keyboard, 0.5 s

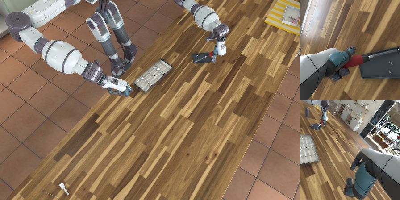R -168 1185 745, 0 100 0, 100 0 -8, 17, tips 25 32 133, 26 85 135, 9 55 93. L 505 1416 1290, -8 80 60, -52 -55 66, 0, tips 85 -117 98, 31 -41 84, 7 -42 72. Base. Camera 1469, 0 86 51, 100 0 0

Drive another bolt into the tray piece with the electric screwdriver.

L> a1 r3
